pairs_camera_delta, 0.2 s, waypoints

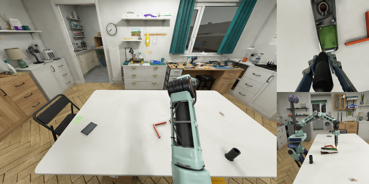R 379 161 819, -1 84 55, -96 14 -23, 30. Base. Head 1 33. Camera 725, 0 -84 -54

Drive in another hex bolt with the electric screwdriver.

position x=+0 y=+4 z=+2 grip=-15 | base forward=+0 left=+0 turn_left=+0.0 | head pan=+0.0 tilt=-0.1
